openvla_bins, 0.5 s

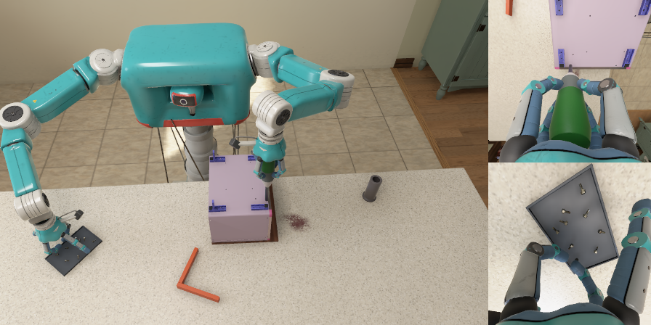R -568 254 1178, 1 65 76, -32 72 -62, 9, tips 0 -11 111, 96 0 109, 0 11 111, -96 0 109. L 65 20 1009, 1 65 76, -74 -51 44, 29, tips 0 23 122, 21 0 123, 0 -19 122, -21 0 122. Base. Camera 1088, -1 -65 -76

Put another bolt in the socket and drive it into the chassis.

128 128 128 128 128 128 18 128 128 128 128 128 128 128 128 128 128 128 128 128 116 114 128 128 128 29 128 128 128 128 128 128 128 128 127 128 128 128 128 128 128
